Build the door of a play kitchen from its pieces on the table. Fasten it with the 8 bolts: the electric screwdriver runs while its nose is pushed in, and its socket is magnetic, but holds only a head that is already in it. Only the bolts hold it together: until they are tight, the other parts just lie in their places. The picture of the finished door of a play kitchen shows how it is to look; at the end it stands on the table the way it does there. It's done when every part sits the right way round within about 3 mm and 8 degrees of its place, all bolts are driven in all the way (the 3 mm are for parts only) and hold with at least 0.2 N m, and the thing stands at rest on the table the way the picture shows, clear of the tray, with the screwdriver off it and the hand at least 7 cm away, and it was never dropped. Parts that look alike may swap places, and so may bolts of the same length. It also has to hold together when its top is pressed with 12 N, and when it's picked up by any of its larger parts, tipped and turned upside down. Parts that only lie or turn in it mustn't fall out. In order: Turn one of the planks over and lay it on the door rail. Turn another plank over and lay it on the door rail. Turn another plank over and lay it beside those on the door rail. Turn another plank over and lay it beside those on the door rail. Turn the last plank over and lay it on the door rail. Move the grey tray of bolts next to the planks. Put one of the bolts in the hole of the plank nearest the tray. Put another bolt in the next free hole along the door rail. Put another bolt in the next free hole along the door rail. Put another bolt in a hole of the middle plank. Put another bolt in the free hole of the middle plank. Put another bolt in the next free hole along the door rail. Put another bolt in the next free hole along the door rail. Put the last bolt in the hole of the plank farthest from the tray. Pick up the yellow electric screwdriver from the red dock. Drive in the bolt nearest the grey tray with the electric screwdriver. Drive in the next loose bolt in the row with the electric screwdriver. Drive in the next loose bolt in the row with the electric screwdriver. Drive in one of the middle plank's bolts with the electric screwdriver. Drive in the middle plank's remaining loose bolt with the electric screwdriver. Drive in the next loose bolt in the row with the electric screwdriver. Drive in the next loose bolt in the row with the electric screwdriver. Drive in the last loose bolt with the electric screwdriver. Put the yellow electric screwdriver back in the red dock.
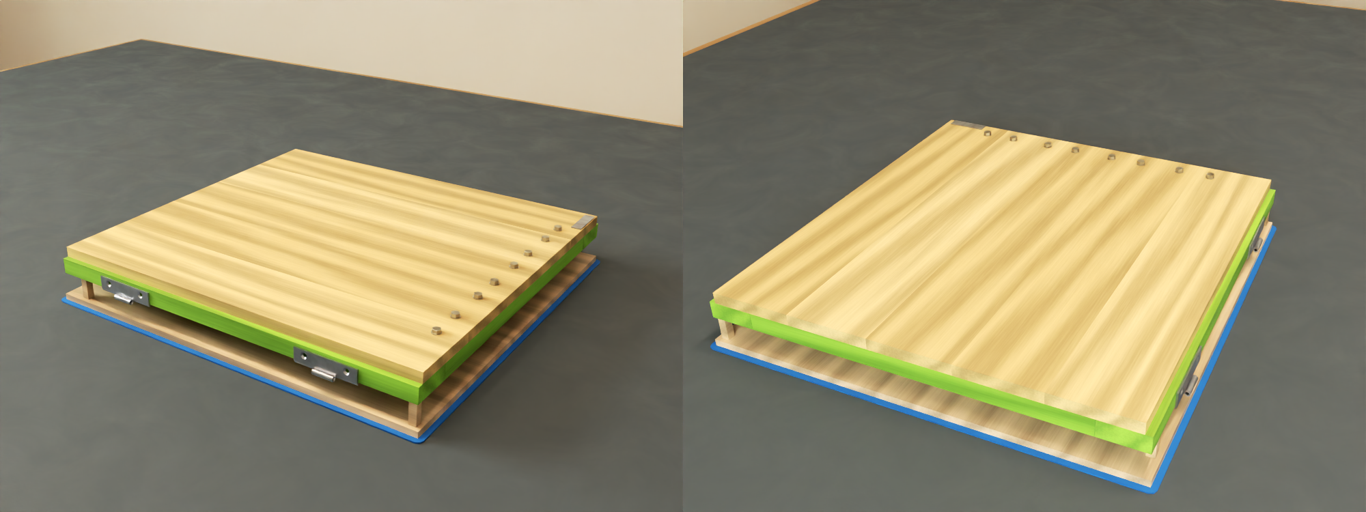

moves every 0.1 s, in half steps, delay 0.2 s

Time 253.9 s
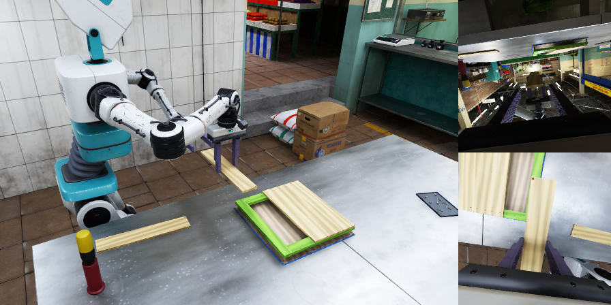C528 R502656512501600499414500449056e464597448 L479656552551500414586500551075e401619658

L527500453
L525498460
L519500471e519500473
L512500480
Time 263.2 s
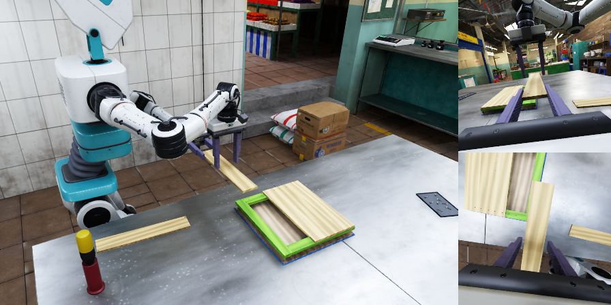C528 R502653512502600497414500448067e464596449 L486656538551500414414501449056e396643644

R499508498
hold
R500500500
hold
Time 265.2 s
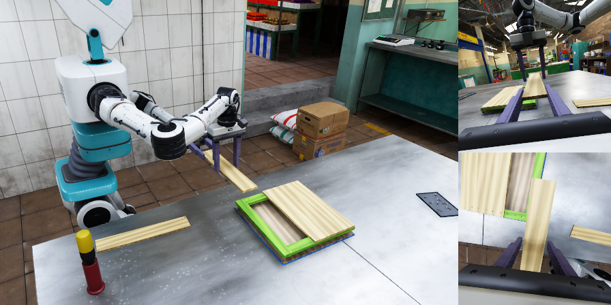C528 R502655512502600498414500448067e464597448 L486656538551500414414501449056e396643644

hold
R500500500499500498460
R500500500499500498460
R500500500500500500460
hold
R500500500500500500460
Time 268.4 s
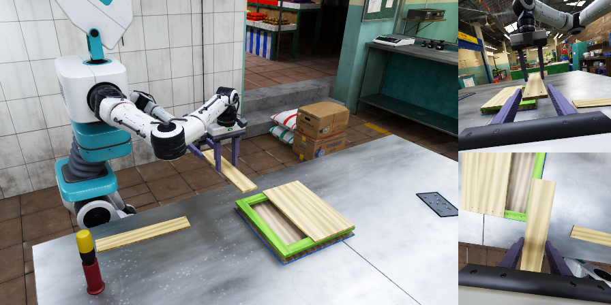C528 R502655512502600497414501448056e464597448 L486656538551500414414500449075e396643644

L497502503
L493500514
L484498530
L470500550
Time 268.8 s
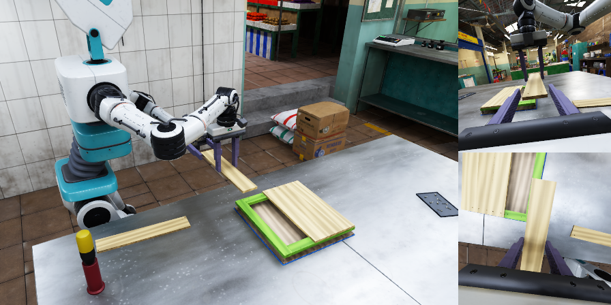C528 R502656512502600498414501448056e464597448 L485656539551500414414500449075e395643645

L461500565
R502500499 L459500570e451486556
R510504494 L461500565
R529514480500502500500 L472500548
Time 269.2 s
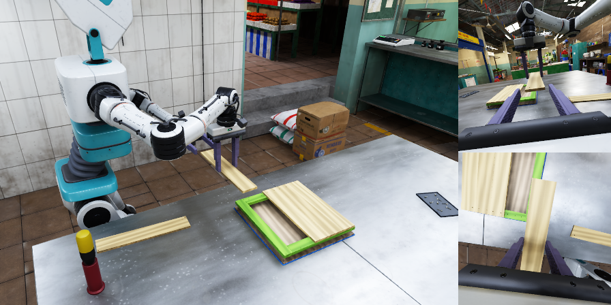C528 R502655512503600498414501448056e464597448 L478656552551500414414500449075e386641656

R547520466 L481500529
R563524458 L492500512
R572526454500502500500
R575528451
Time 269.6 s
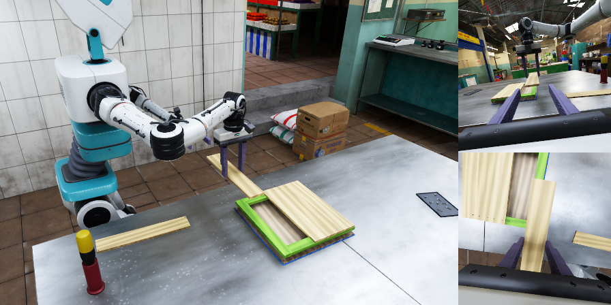C528 R511660506502600498414500449056e464598448 L473656560551500414414500449075e380640661

R575530451499502498500
R573530452499502498500
R573530452499502498500
R572530452499502498500e520504524
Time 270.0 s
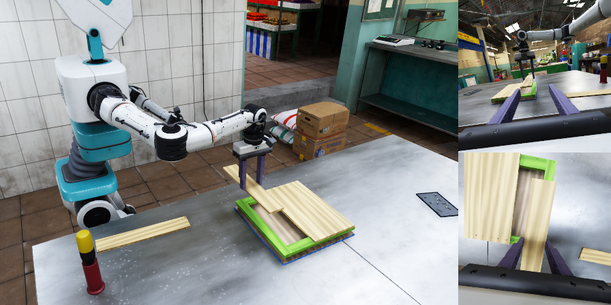C528 R527666495501600498413500450056e467600451 L473656559551500414414500449075e380640661

R570532453
R564530455499502498500
R553536464499502498500
R534540478
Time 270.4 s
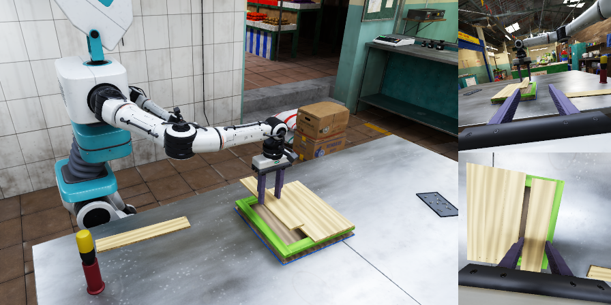C528 R542673484501600498412500452056e472602458 L473656559551500414414500449075e380641661

R518540491
R507530497
R502518499
R501508502
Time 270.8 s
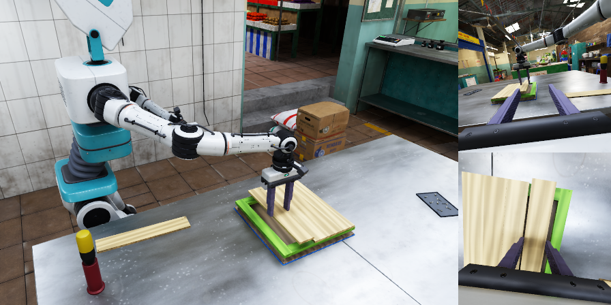C528 R547681481501600498412500452056e474605463 L473656560551500414414500449075e380640661

hold
hold
hold
hold
hold
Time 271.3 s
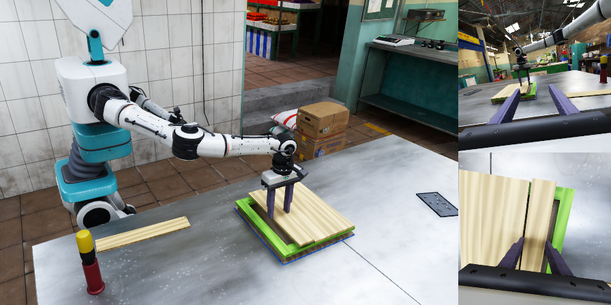C528 R547682481502600498412500452056e474605463 L473656559551500414414500449075e380641661

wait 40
R501500502
R503502503
R504506505498500501500
R503510503
R501512504
R501510502
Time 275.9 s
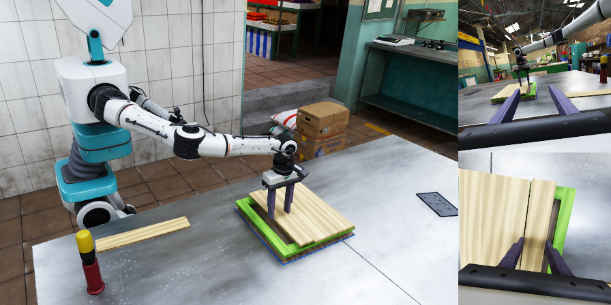C528 R548683482501600497412500452056e475606464 L473656559551500414414500449075e380641661

R503506501
hold
R504502500
R505502502
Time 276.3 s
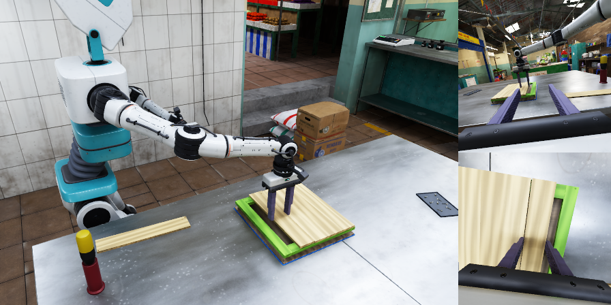C528 R548685482501600497412500452056e476607465 L473656559551500414414500449075e380640661

hold
hold
hold
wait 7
R501500502500500500514
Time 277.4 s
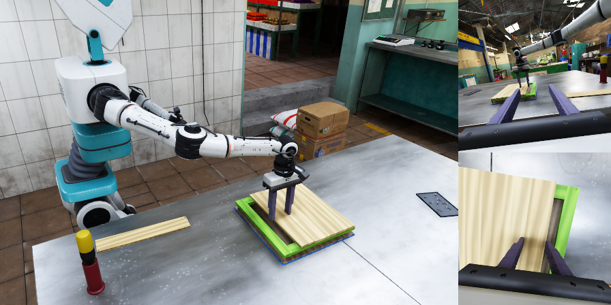C528 R549685482501600497412500452056e476607466 L473656559551500414414500449075e380641661

R501500502500500500509
hold
hold
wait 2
R499498498
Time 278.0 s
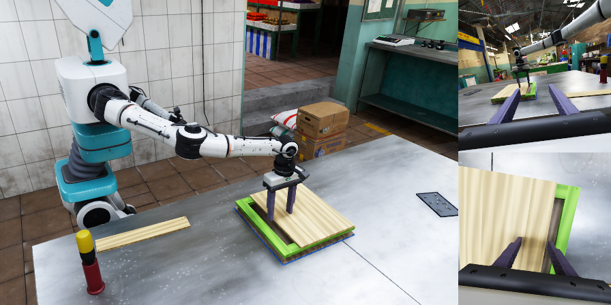C528 R549685483501600497412500452065e476607466 L473656560551500414414500449075e380641661

R499492498
R500482500
R500470500
R500468500
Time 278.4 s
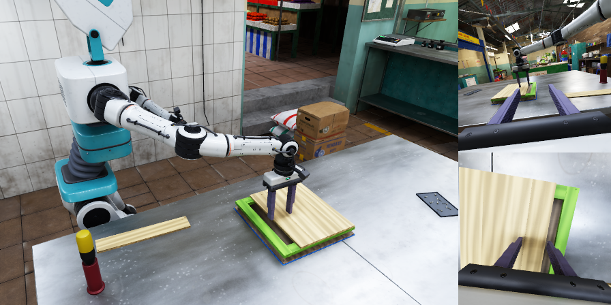C528 R549683483501600497412500452065e476606466 L473656559551500414414500449075e380641661

R500474500
R500484500
R500492500
hold
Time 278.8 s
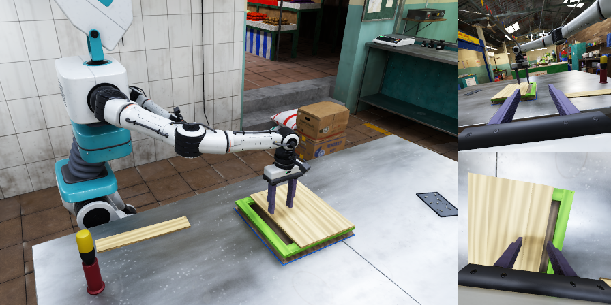C528 R549678483501600497412500452065e476604465 L473656559551500414414500449075e380641661

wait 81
B497500500
B489500500
B476500500
B462500500
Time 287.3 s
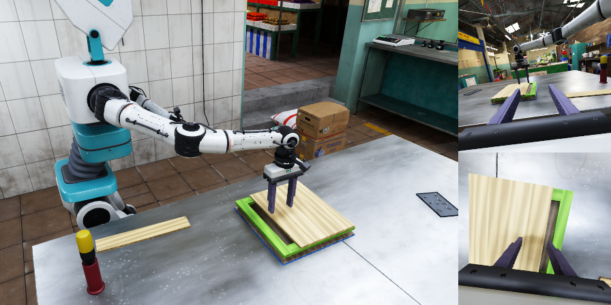C528 R548678482501600497412500452065e474604464 L473656559551500414414500449075e378640660

B451500500
B444500500
B440500500
B440500500
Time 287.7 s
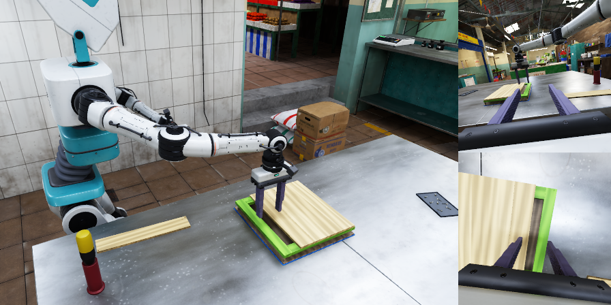C528 R533677473501600497412500452065e457604454 L457656550551500414414500449075e361640650

B442500500
B448500500
B457500500
B468500500
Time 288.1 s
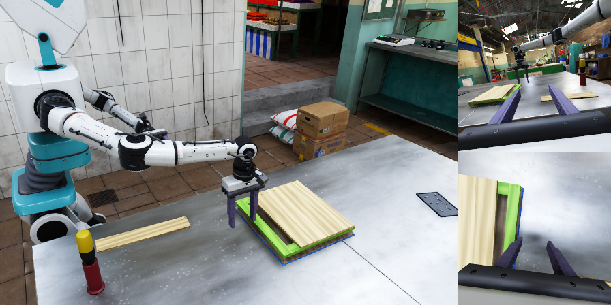C528 R510677460501600497412500452065e435604441 L435656537551500414414500449075e339641637

B481500500
hold
L503502501500500500500
hold
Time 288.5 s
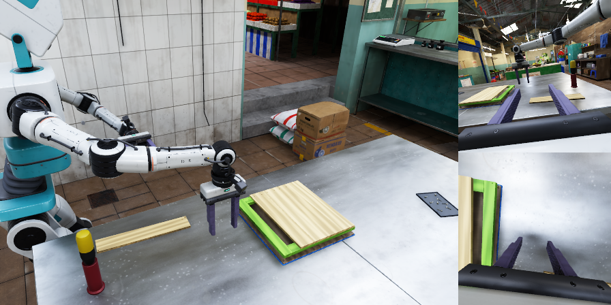C528 R499677454502600497412500452065e427604436 L424656531551500414414500449075e331641632

hold
hold
hold
hold
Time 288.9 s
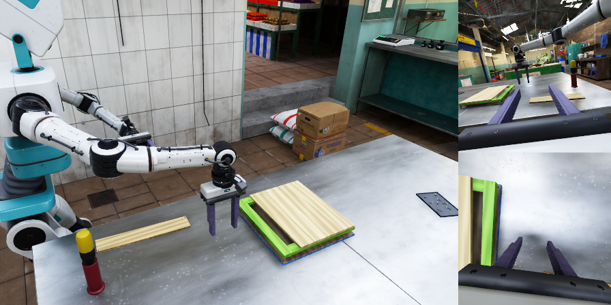C528 R500677454501600497412500452065e427604436 L425656531551500414414500449075e331641633

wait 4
R498498501500498500500
R494494500500494500500
R481490501500488500518
R460492507500474500500
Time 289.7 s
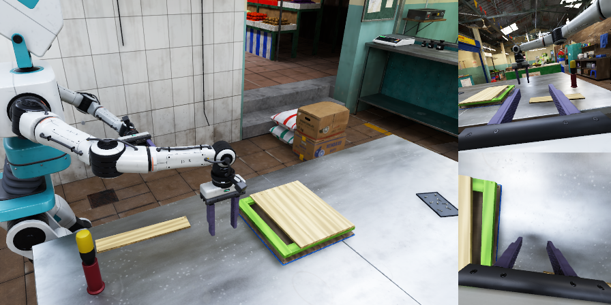C528 R500677454501600497413500452065e427604436 L425656531551500414414500449075e331641632

R440498511501462502500
R430506513501454502500
R424510515501450502500
R420510516501450504500
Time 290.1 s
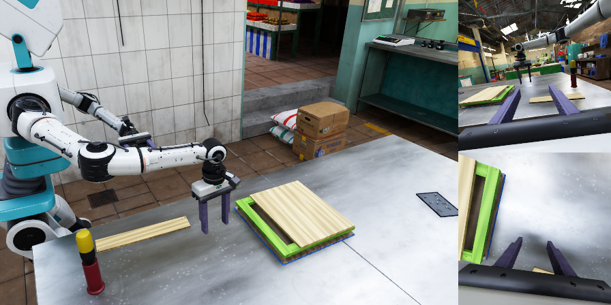C528 R490676456502600497426500433083e420602425 L424656531551500414414500449075e331641632

R419510519501450504500
R421512518501450502500
R422514516501450502500
R424512515501450502500
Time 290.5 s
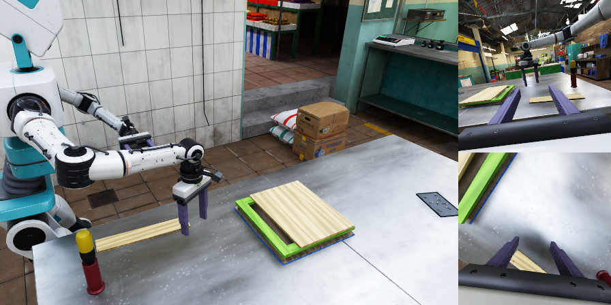C528 R475678459502600498452500412083e413601418 L424656531551500414414500449075e331641632

R422510516500450504500
R424508519501450504500
R424510519501450502500
R423512517501450502500
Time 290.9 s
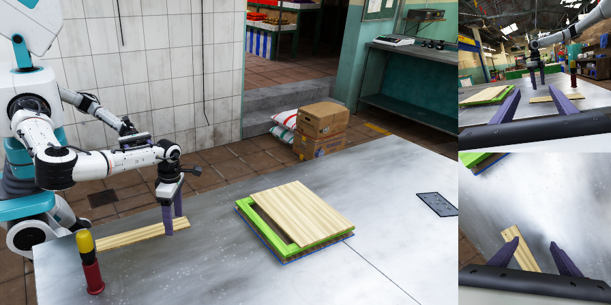C528 R456680464502600499493499400083e404597411 L424656531551500414414500449075e331641632

R424512515501452502500
R434514513501458502500
R448516510501466502500
R468514506501480502500
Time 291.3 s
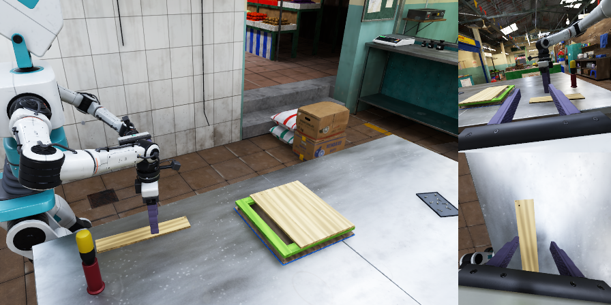C528 R442683467502600500526499404083e400594408 L425656531551500414414500449075e331641632

R486510503501492502500
R494504502
hold
hold
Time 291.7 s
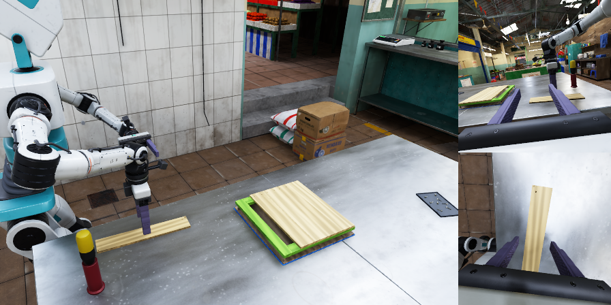C528 R434686469501600500543500410083e399594407 L424656531551500414414500449075e331641632

hold
R502500499
hold
hold
hold
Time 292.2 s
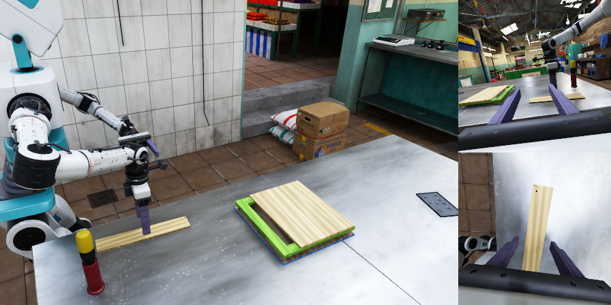C528 R434686469501600500543500410083e399594407 L425656531551500414414500449075e331641632

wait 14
R500502500500500500484
R499508498
R499518498499498498500
R499530498
R499536498
R501534497501500497500
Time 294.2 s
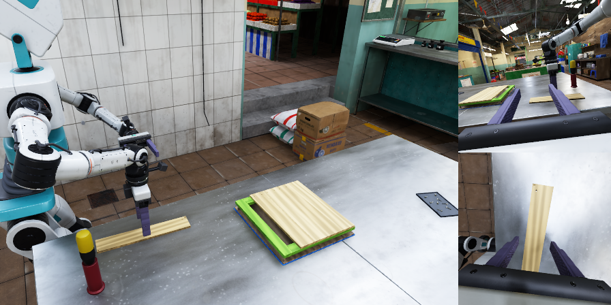C528 R434688468502600500543499410068e399594408 L424656531551500414414500449075e331641632

R499528498
R499518498
R500508500
hold
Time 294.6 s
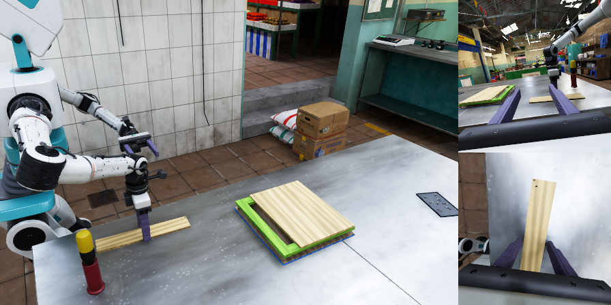C528 R434695468503600501543499410067e401596408 L424656531551500414414500449075e331641632

hold
R500500500500500500460
R500500500500500500460
R500500500500500500460
hold
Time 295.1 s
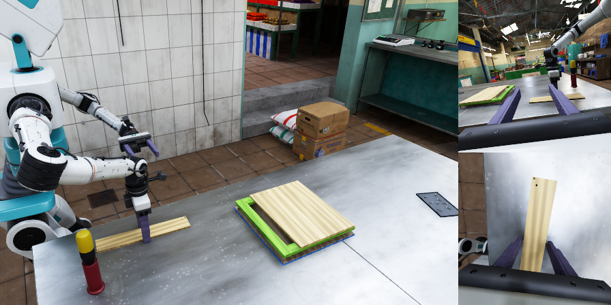C528 R434696468503600501543499410067e401596408 L425656531551500414414500449075e331641632

R500500500500500500460
R500500500500500500490
R500498500500500500490
R500492500500500500490
R500482500
R501468502500496500500
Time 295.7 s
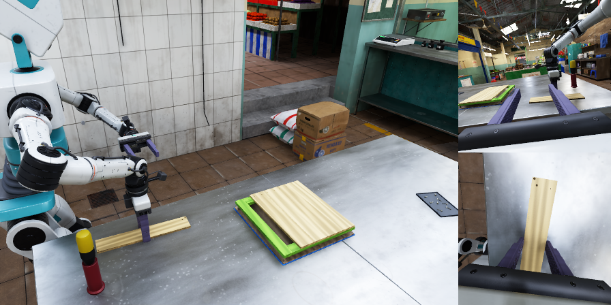C528 R434696468503600501543499410056e400595408 L425656531551500414414500449075e331641632

R503458503500492500500
R507458506500484500500
R509464507501476502500
R514470509500470500500
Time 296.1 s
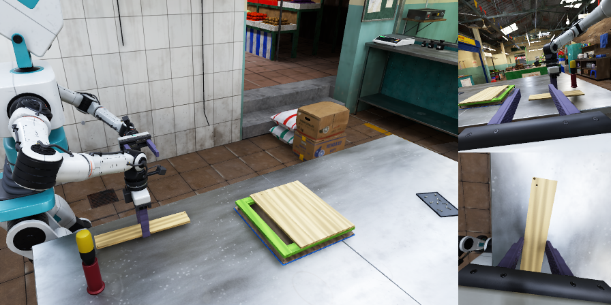C528 R434689468503600501546499411056e399594407 L425656531551500414414500449075e331641632

R515474511500466500500
R516476513498464501500
R516476513498464501500
R516478513500464500500
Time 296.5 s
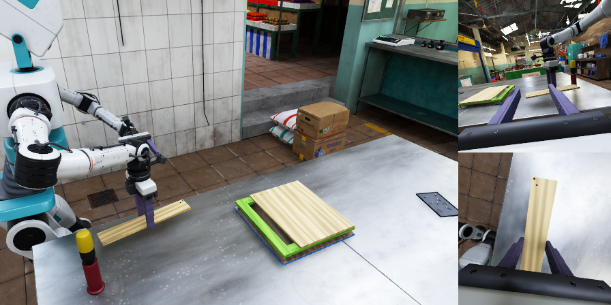C528 R437682471502600501567500426056e400594408 L425656531551500414414500449075e331641632

R516478513500466500500
R514478514500466500500
R513478512500464500500
R513476512500464500500
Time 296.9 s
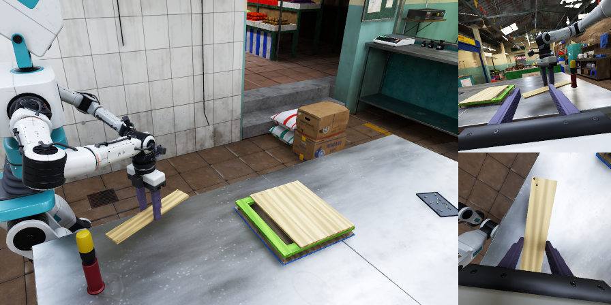C528 R440677474501600501584500446056e403596410 L424656531551500414414500449075e331641632

R513476512500466500500
R515476511500466500500
R516476513500464500500
R514476514500464500500
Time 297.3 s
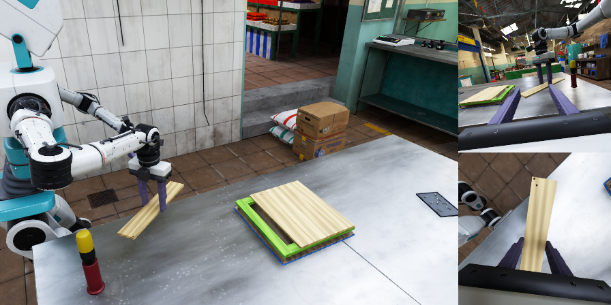C528 R443672476501600502596500471056e406597412 L425656531551500414414500449075e331641632

R513476512499466498500
R513478512499466498500
R513478512500466500500e515496511
R513480512500464500500
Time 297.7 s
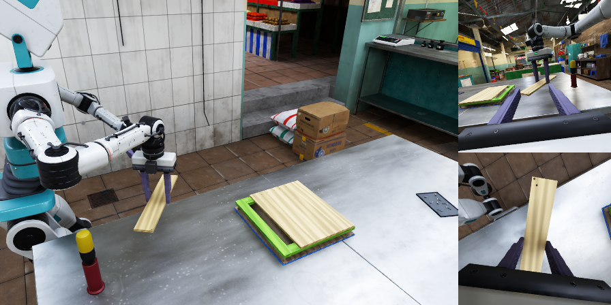C528 R446667479501600502600499498056e409598414 L425656531551500414414500449075e331641632

R516478513500464500500
R515478511500466500500
R515478511500466500500
R514478509499466498500
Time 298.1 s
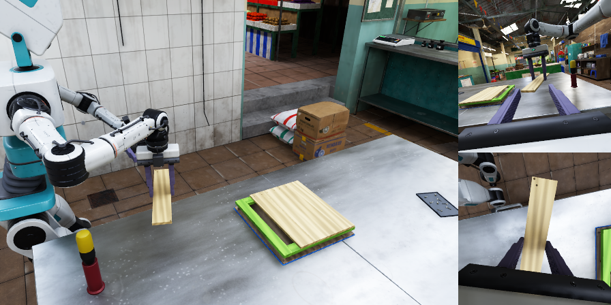C528 R450662482500600502597500525056e412598417 L425656531551500414414500449075e331640632

R513480510499470498500
R507486508500480500500
R504492505500488500500
R503496501500494500500
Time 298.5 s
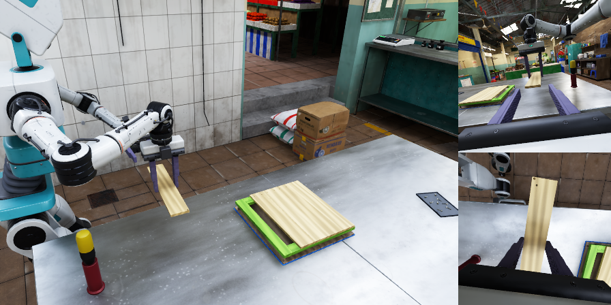C528 R452658484500600501589499546056e414598419 L425656531551500414414500449075e331640632

hold
R500498500
hold
hold
